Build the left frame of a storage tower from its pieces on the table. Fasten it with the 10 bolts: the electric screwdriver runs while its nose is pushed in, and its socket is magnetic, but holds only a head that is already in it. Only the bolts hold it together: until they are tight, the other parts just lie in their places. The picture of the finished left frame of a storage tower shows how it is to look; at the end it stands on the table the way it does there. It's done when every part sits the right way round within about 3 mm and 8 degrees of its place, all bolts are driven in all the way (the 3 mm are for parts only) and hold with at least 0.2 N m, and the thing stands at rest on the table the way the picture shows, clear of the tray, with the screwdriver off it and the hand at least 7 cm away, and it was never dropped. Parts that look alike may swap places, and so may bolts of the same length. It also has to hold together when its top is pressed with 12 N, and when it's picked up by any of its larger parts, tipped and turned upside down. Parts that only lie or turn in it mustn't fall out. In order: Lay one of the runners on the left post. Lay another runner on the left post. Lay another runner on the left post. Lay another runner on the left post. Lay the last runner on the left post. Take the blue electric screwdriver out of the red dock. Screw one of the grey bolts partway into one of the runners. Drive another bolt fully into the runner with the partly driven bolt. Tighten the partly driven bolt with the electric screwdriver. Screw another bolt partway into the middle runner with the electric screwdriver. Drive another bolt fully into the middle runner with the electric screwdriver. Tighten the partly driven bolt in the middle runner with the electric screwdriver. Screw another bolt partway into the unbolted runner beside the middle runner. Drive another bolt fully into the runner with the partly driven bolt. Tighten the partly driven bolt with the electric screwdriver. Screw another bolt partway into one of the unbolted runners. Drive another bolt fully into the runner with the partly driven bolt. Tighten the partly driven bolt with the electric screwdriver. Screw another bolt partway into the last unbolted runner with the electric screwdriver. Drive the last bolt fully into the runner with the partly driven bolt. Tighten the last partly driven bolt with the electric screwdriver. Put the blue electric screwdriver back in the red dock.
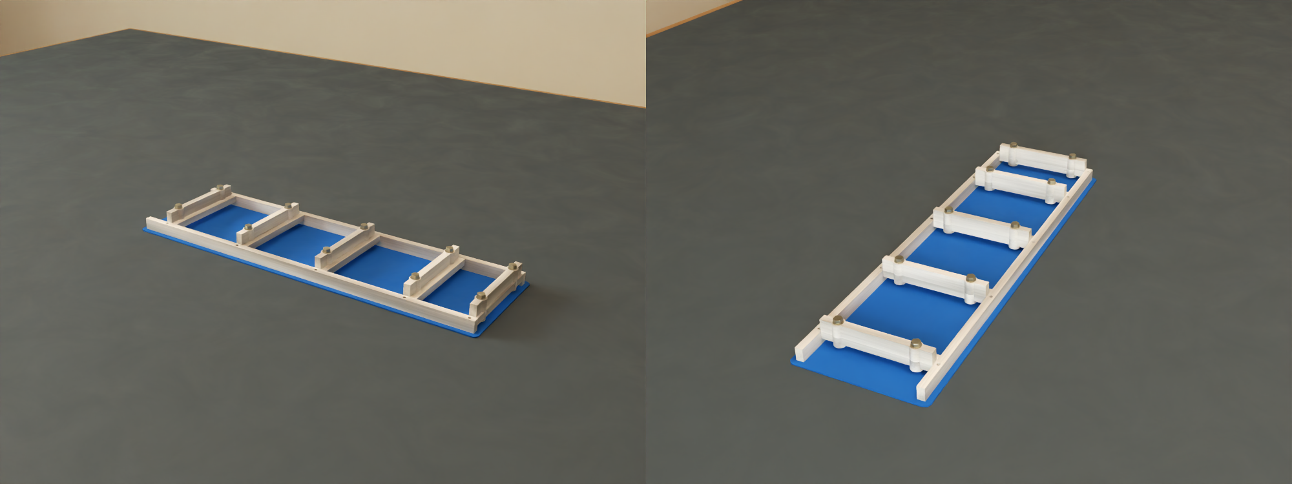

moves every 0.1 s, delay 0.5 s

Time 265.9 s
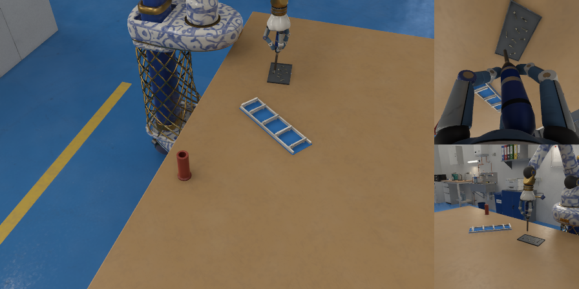C544 R563721616505600495592494462018t500484644i522513646m492505645e515600653

R500497491t501526484
R501495481t501526484
R501493470501499500500t501526484
R501493460501498500500t501526484
R501494454500497499500t501526484m526486480
R502496451500496499500t501526484
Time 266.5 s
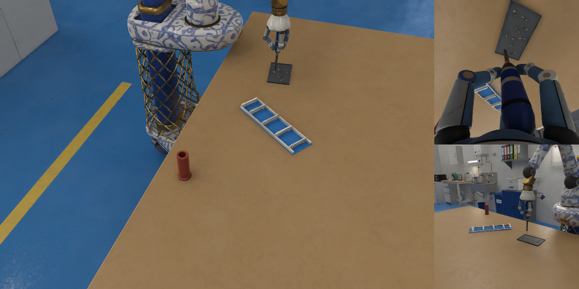C544 R563720615505600495592494462018t500484644i522513646m492505645e515600652

R501497450500496499500t501526484
R501498450500496499500t501526484
R502499450500495499500t501526484
R502500450500495499500t501526484i464475469
R501501450500495499500t501526484
